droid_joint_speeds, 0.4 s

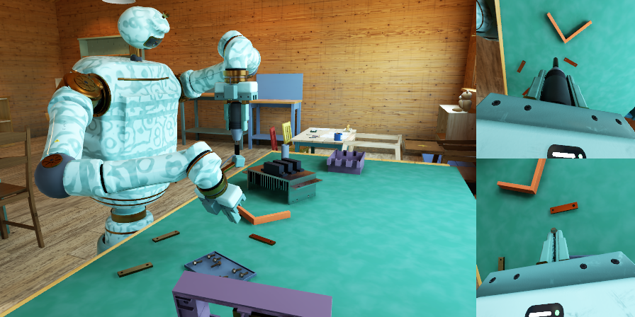R joints 54 48 -49 96 112 -84 -19, 525 -192 95, 10 58 -81, 97 -24 -5, 4. L joints 115 1 -88 78 144 -117 27, 474 -56 307, 0 -1 -100, 100 0 0, 37. Torso joints 277. Base. Camera 880 -937 445, -40 88 -23, 91 41 -1

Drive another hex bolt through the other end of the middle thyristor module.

[-0.51, -0.12, 0.46, 0.16, 0.33, 0.54, -0.65, 1.00, -0.01, 0.00, 0.00, 0.00, -0.01, 0.01, 0.00, 0.75, 0.004, 0.000, 0.000, 0.000]
